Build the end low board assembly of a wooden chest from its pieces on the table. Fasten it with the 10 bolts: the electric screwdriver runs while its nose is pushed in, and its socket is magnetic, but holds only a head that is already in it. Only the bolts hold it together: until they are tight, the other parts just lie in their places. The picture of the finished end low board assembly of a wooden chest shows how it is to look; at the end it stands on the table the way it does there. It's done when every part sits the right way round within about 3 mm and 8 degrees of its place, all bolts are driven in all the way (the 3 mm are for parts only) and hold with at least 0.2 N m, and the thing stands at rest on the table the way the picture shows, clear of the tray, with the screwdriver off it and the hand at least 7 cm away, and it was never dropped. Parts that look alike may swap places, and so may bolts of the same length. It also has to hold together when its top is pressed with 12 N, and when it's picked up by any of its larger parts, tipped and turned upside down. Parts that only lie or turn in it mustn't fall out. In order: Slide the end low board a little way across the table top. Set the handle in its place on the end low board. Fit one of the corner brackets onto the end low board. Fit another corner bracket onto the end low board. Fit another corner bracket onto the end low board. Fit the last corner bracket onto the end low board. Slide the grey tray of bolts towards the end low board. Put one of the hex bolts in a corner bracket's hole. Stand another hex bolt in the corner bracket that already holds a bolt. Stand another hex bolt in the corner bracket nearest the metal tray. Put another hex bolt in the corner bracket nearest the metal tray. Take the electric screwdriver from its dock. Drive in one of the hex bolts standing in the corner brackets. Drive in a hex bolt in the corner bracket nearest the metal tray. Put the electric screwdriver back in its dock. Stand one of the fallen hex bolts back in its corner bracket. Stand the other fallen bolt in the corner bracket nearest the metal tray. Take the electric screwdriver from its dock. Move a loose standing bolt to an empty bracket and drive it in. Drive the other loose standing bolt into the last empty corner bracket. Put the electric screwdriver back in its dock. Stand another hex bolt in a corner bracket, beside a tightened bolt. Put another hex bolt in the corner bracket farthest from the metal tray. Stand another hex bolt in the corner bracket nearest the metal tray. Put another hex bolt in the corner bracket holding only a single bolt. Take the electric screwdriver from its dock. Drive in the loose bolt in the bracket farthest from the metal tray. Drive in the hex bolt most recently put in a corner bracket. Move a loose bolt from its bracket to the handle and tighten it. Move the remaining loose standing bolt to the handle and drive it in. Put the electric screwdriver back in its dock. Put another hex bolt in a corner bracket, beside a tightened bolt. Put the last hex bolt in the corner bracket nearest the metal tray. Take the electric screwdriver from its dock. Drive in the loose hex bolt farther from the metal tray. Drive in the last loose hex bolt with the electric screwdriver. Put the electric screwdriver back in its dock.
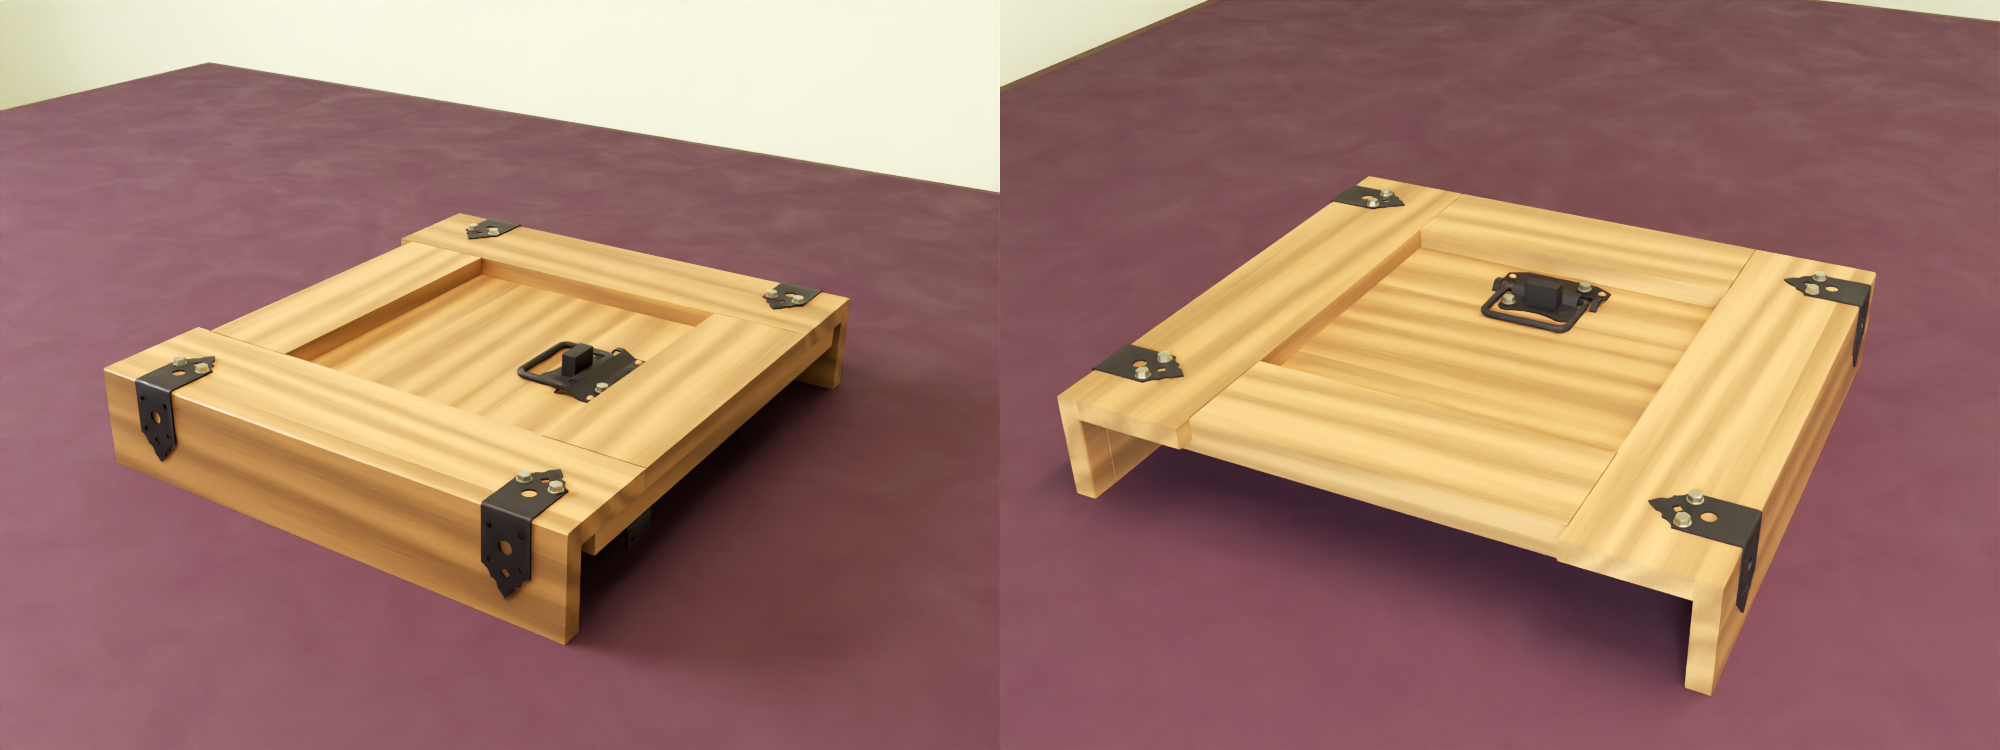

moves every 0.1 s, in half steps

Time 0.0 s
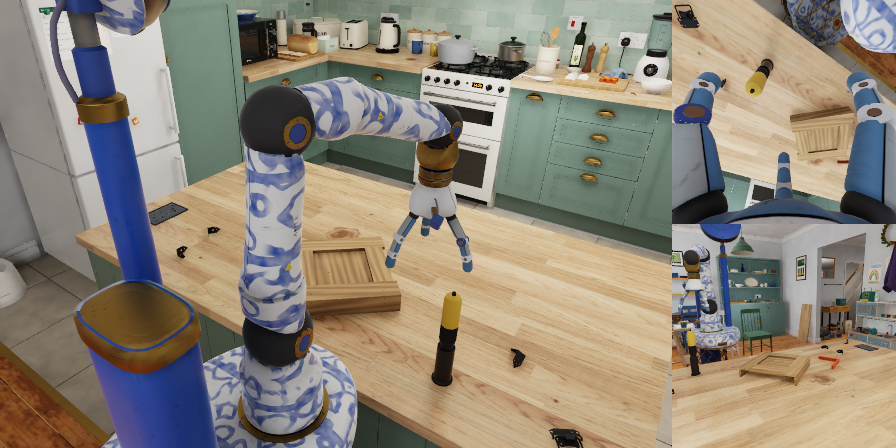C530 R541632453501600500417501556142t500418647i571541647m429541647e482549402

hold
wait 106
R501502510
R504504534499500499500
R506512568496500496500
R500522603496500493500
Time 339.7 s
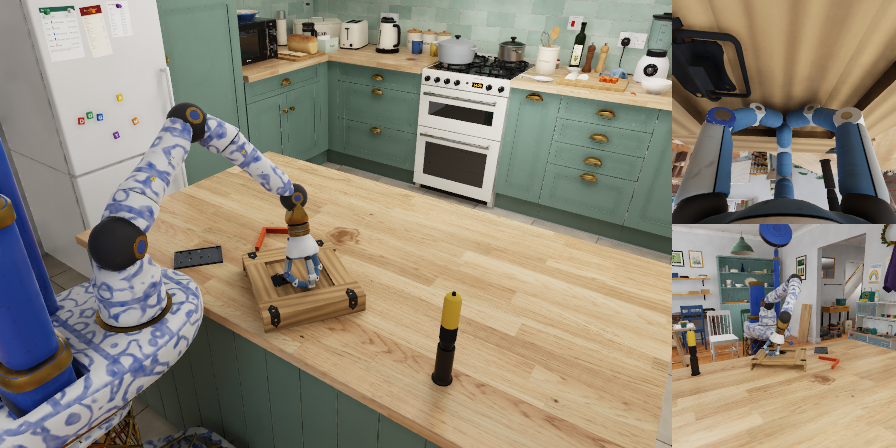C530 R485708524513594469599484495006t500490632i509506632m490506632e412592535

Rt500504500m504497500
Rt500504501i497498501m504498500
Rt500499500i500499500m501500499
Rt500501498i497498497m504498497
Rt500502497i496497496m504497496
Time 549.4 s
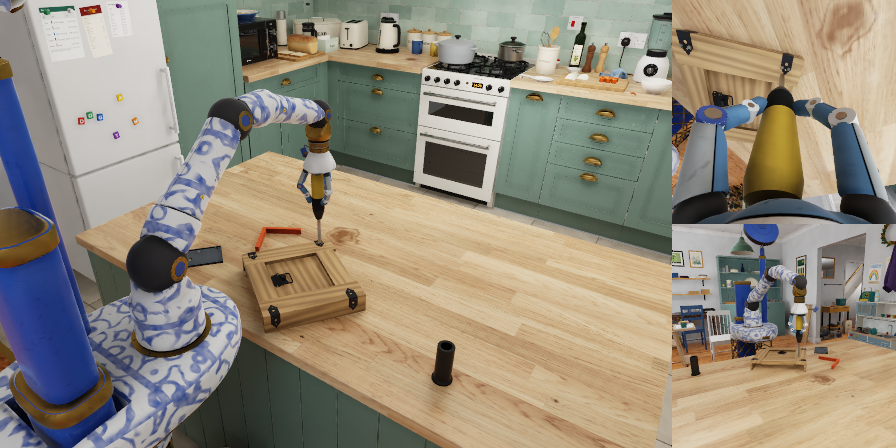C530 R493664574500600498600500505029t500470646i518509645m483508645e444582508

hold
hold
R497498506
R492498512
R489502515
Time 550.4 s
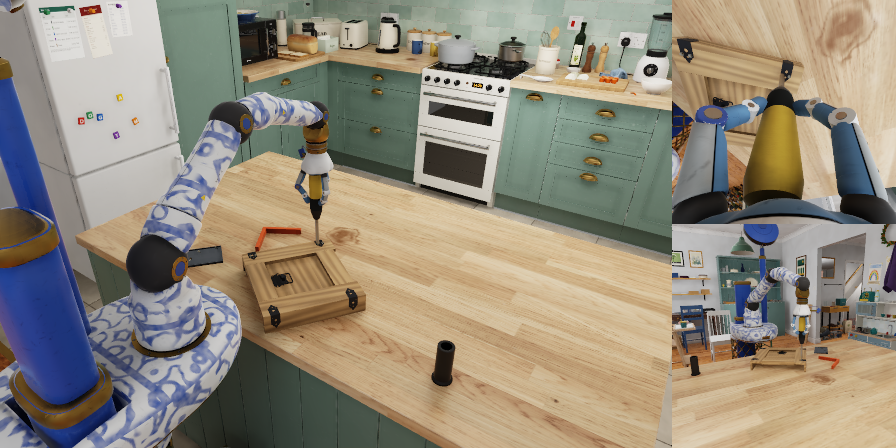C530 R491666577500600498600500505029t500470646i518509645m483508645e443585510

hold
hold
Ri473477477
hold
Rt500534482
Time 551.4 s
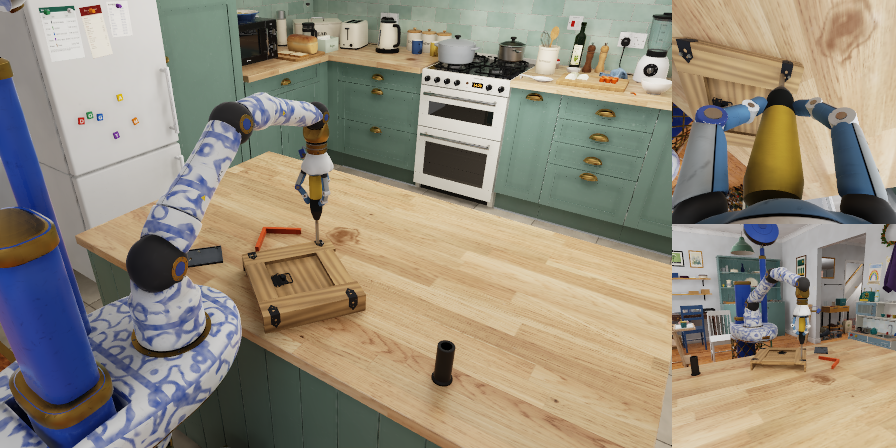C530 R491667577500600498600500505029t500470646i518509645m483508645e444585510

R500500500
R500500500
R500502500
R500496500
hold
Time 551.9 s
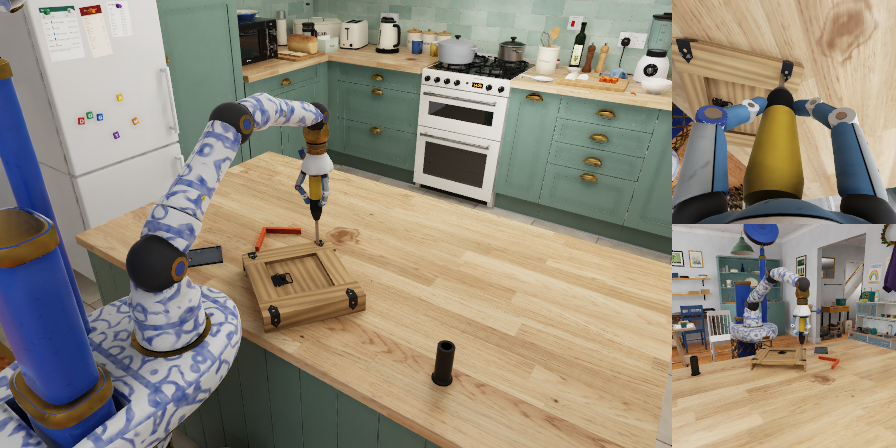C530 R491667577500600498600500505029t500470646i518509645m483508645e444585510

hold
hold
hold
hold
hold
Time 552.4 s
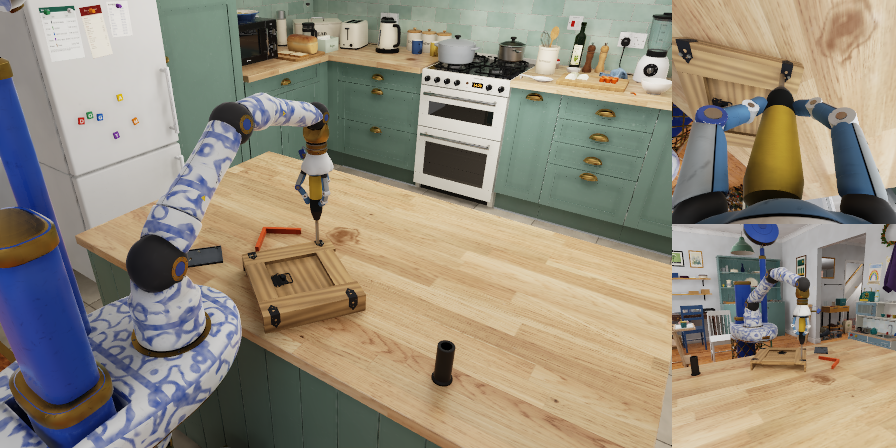C530 R491667577500600498600500505029t500470646i518509645m483508645e444585510

R499498499
R499502499
R500506500
R500508500
hold
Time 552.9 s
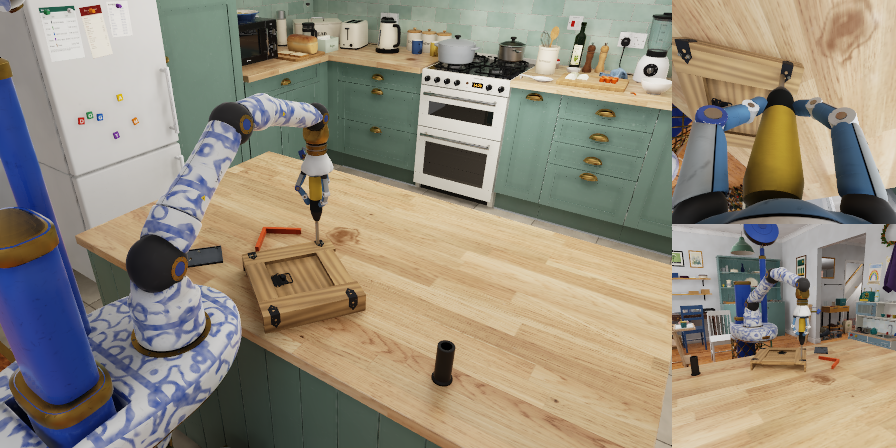C530 R491667577501600498600500505029t500470646i518509645m483508645e444585510

hold
hold
R499506499
R500506497
R501504499
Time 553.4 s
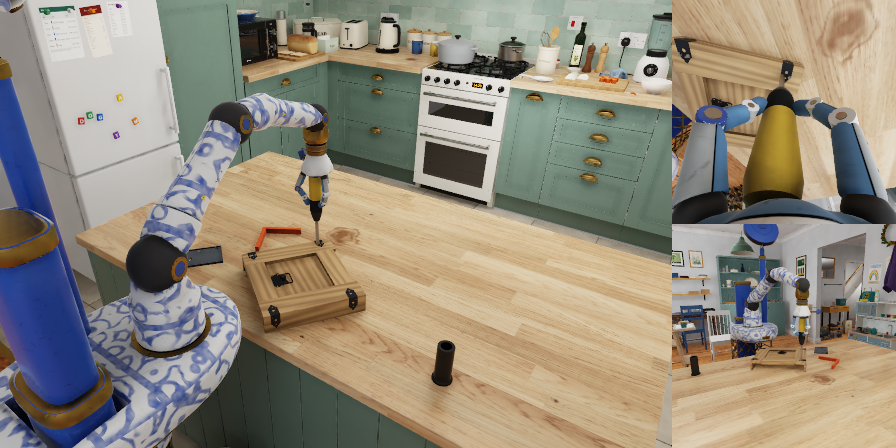C530 R491668576501600498600499505029t500470646i518509645m483508645e443585510

hold
R501506501
hold
hold
R499504501
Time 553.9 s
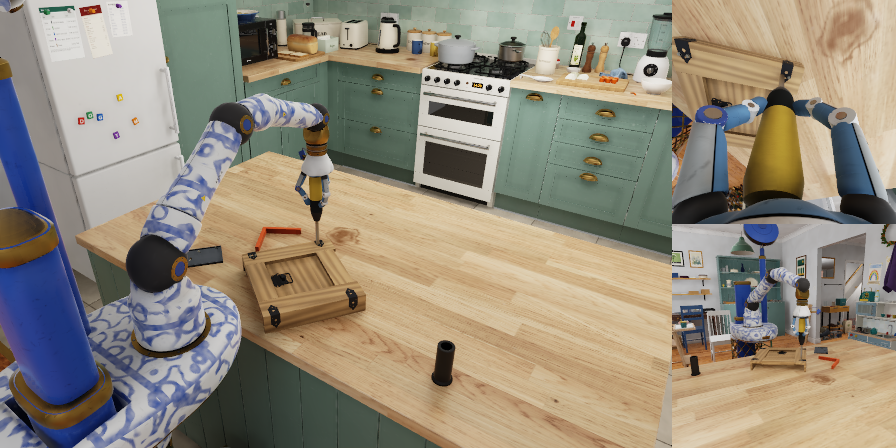C530 R491668577500600498600500505029t500470646i518509645m483508645e444585510

R499506501
R499506501
hold
R499504499i474476478
R500504500
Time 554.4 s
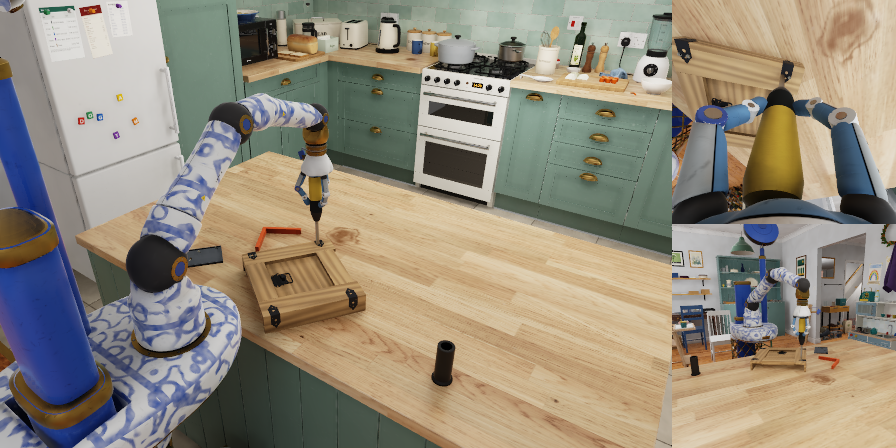C530 R491668577501600498600499505029t500470646i518509645m483508645e443585510

R500506500m526475476
hold
hold
hold
hold
hold
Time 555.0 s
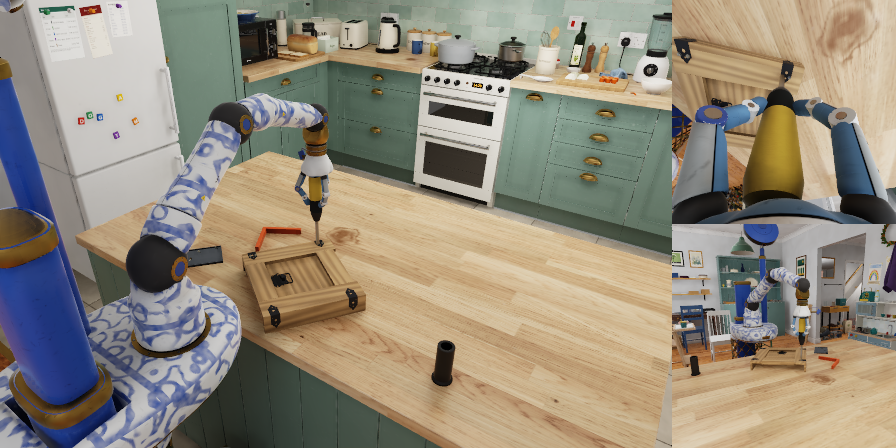C530 R491668577501600498600499505029t500470646i518509645m483508645e443585510

hold
hold
hold
R500506500
hold
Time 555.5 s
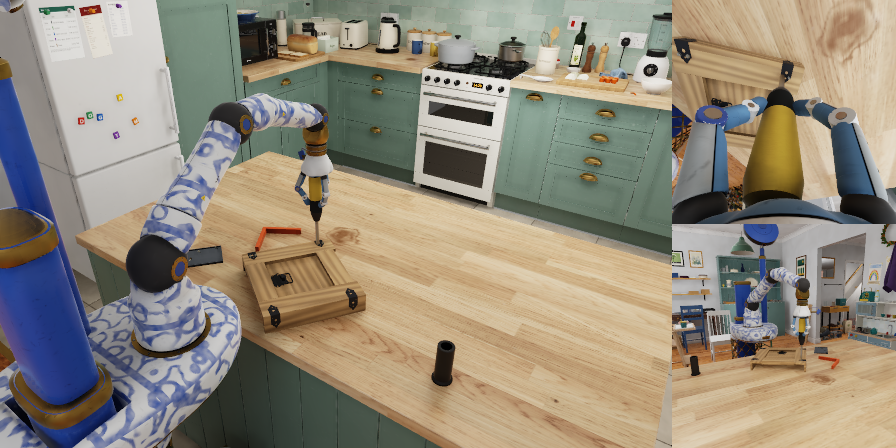C530 R491668577501600498600499505029t500470646i518509645m483508645e443585510

hold
hold
hold
hold
hold
hold
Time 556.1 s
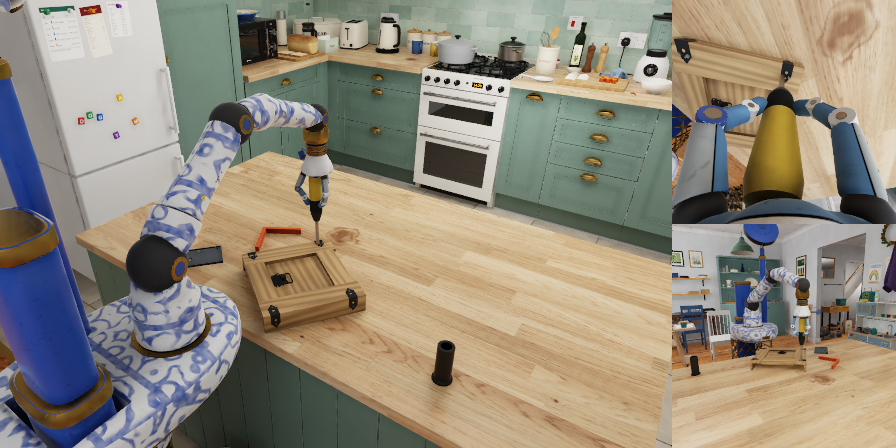C530 R491668577501600498600499505029t500470646i518509645m483508645e443585510

hold
hold
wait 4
R499508501
R496506501
R497506500
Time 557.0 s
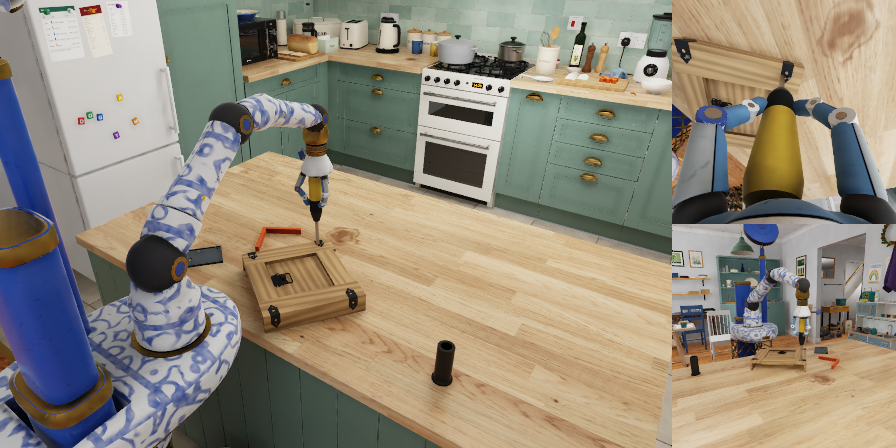C530 R491668577501600498600499505029t500471646i518509645m483508645e443585510

R499506499
R500506497
R503506497
R504506499
hold
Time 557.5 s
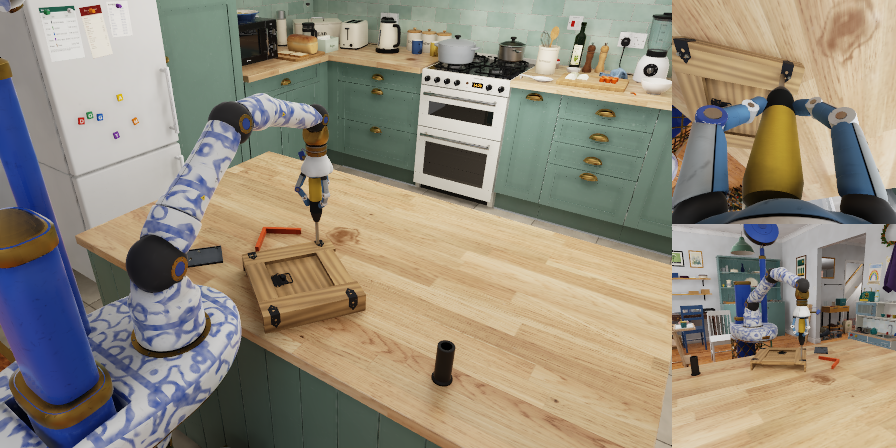C530 R491668576501600498600499505029t500470646i518508645m483508645e444585510

R503504500
R503506503
hold
R500506503
R498504504
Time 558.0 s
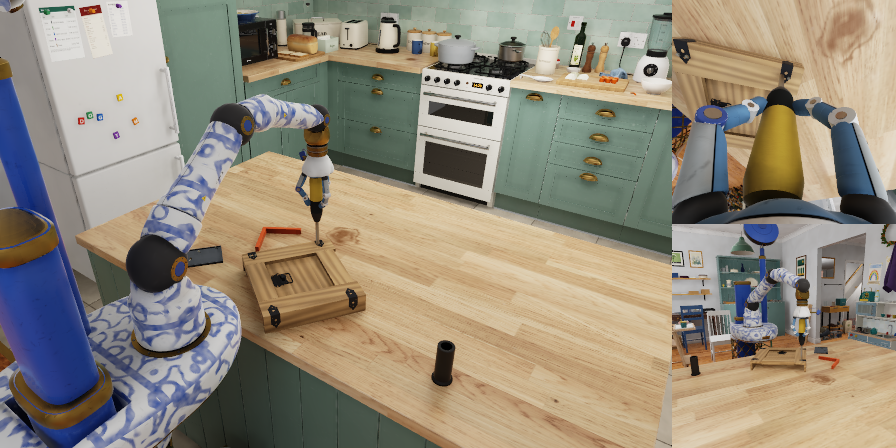C530 R491668577500600498600500505029t500470646i518508645m483508645e444586511

R497504503
R496504501
R497506500
R500506500
R501504499
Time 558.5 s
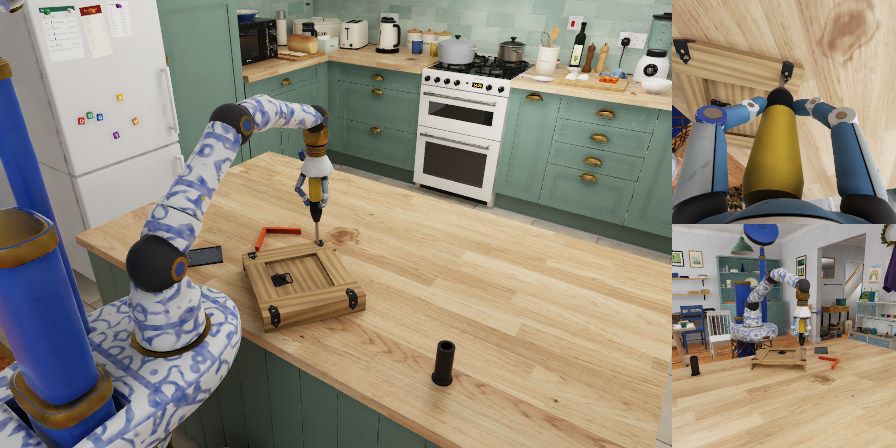C530 R491669577501600498600500505029t500470646i518508645m483508645e444586511

hold
hold
R500506500
hold
hold
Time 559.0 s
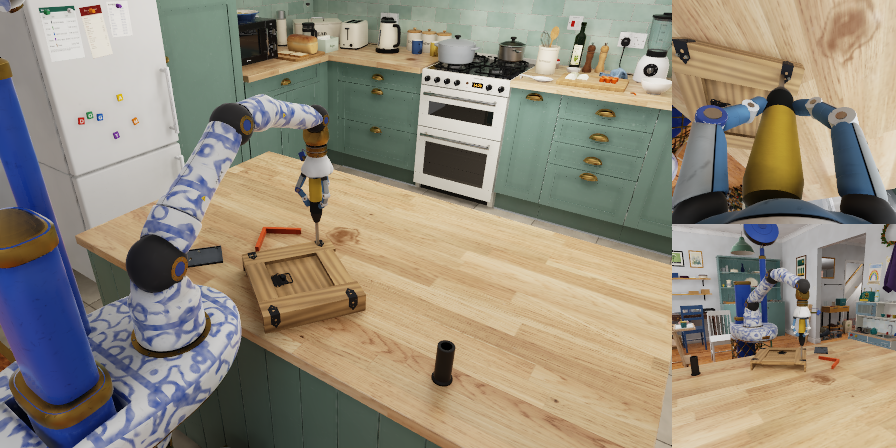C530 R491669577500600498600500505029t500470646i518508645m483508645e444586511

hold
hold
hold
Ri474477479e507500496
Ri472480479m523473477
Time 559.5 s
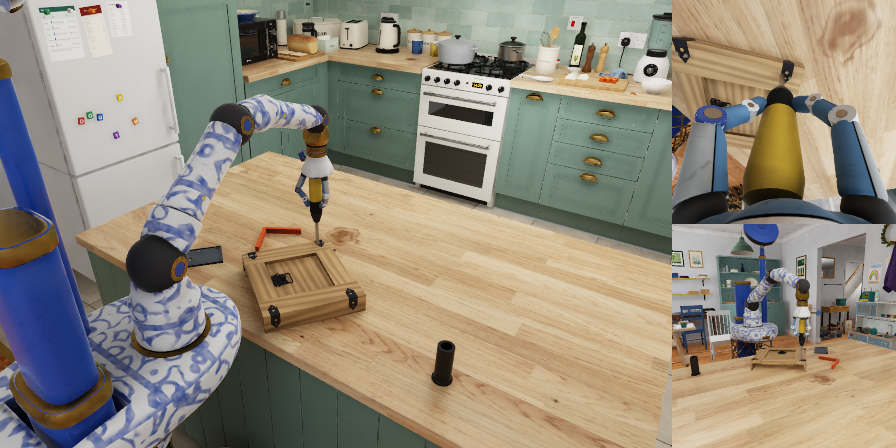C530 R491669576500600497600500506030t500470646i522505645m488510645e444586510

Ri469482478m520471478
R499506501
Rm522473477
hold
hold
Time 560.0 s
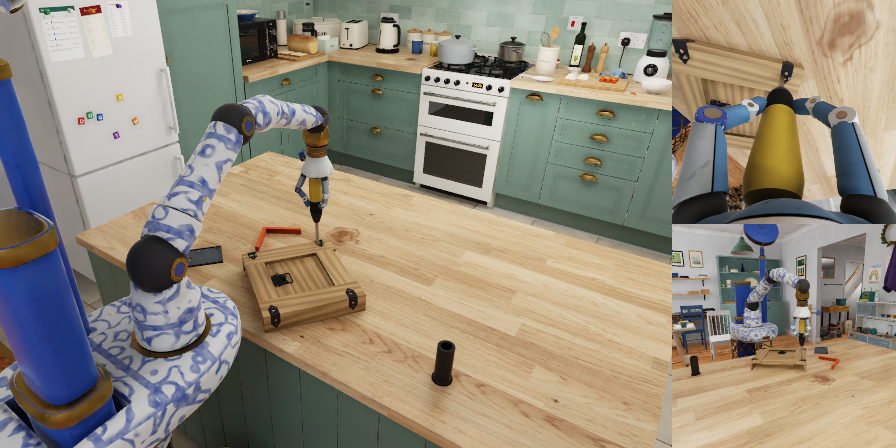C530 R491669577500600498600500505029t500470646i519508645m484508645e445586510

hold
hold
hold
hold
hold
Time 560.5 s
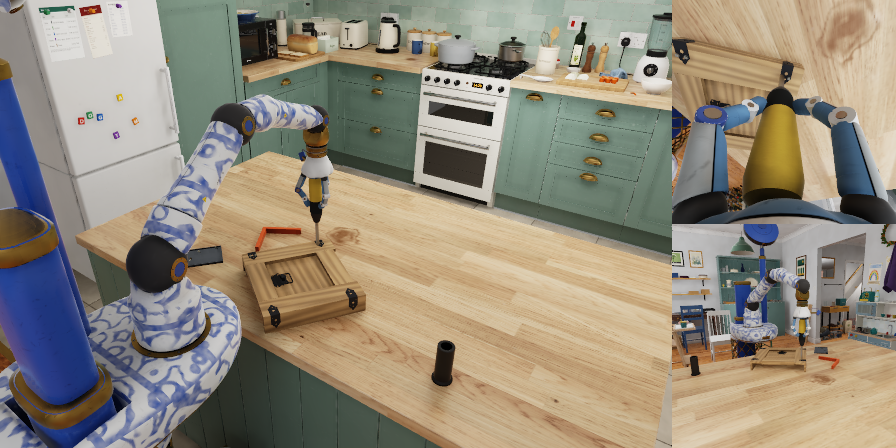C530 R491669577500600498600500505029t500470646i519508645m484508645e445586510

Rm523473477
R500504500
R500500500
R500494500499500501500
R500490500
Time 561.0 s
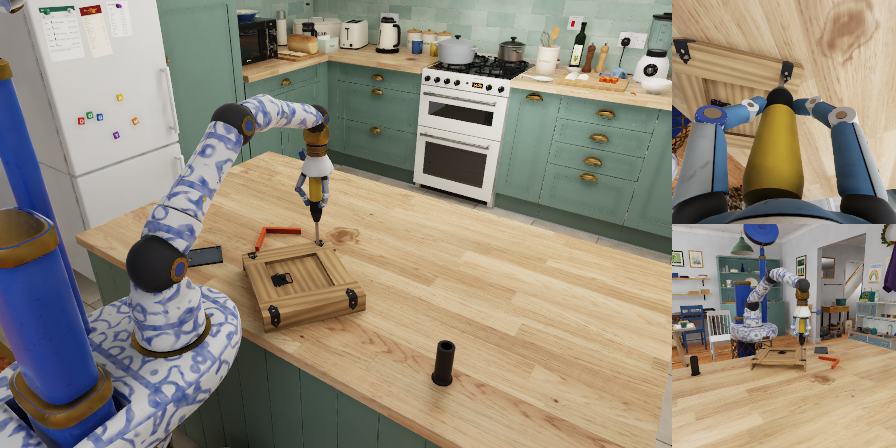C530 R491668577500600498600500505029t500470646i519508645m484508645e445586510

R500488500
R499484499
R500478500
R500478500
R499480499499500501500t500535481
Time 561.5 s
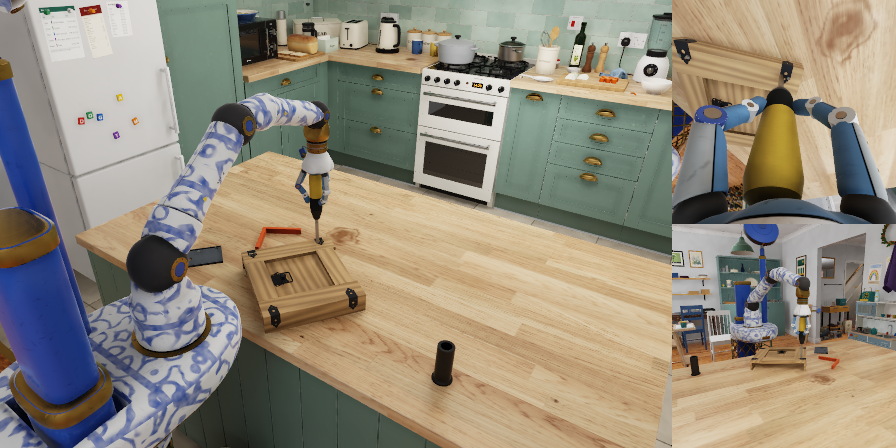C530 R491666577500600497600500505030t500470646i518508645m483507645e445585510

R489484494499498501500
R474490486500496500500
R449496477500490500500
R425496469500486500500i473479479
R410496461500484500500
